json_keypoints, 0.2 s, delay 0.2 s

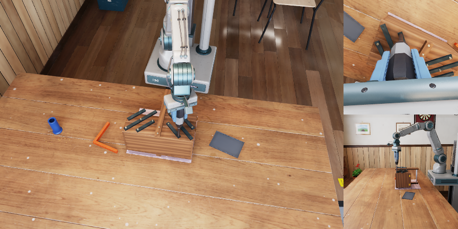R 547 138 1079, 1 0 -100, 54 -84 1, 34. Base. Camera 1179 246 1937, -59 -13 -80, -22 98 0
{"arm": {"points": [546.3, 138.2, 1198.8, 532.3, 160.4, 1078.6, 561.7, 114.9, 1079.0]}, "base": [0.0, 0.0, 0.000]}

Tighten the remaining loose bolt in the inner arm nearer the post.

{"arm": {"points": [546.6, 138.4, 1206.7, 535.2, 156.4, 1086.5, 559.0, 119.2, 1086.8]}}
